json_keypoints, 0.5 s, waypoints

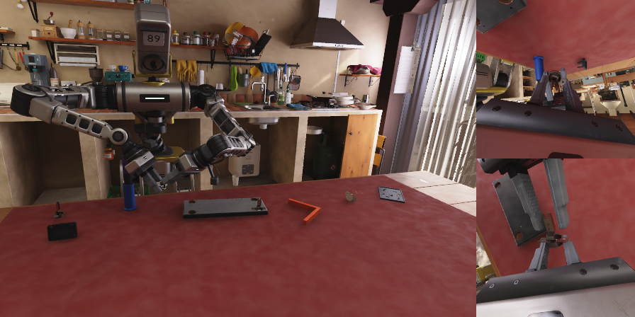R 424 -10 889, 25 55 -80, 91 -42 -1, 28. L 441 21 917, -33 -72 -61, 74 -60 30, 32. Base. Camera 1374 -46 1274, -91 30 -29, 30 95 3
{"right": {"points": [394.4, -76.2, 984.8, 402.8, -0.1, 889.2, 446.2, -20.5, 888.9]}, "left": {"points": [480.2, 106.8, 991.2, 460.0, 5.2, 925.3, 421.4, 36.3, 909.7]}, "base": [0.0, 0.0, 0.000]}

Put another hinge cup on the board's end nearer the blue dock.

{"right": {"points": [394.5, -76.1, 985.1, 407.5, -2.2, 889.6, 441.8, -18.3, 889.3]}, "left": {"points": [479.9, 105.3, 990.0, 447.8, 13.2, 919.4, 432.9, 25.2, 913.4]}}
